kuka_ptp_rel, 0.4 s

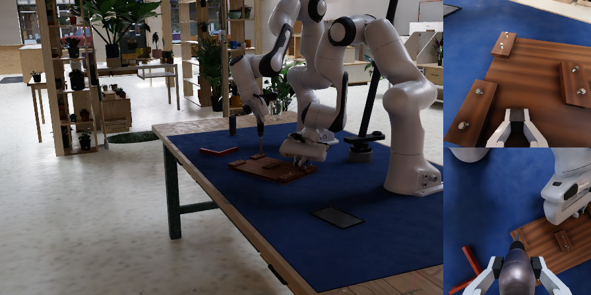R joints 19 -5 5 145 10 61 -163, 393 -188 194, -38 0 -93, 0 100 0, 34. L joints 66 31 5 132 -65 62 -17, 314 14 30, 65 49 -58, 60 -80 0, 0. Camera 1181 1678 610, -30 -92 -26, -95 32 -3

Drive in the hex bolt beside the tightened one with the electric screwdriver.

R: PTP_REL {A1 -0.02, A2 -0.39, A3 -0.02, A4 -0.19, A5 -0.04, A6 0.57, A7 0.07}
R: GRIP(0.0)
L: GRIP(0.2)
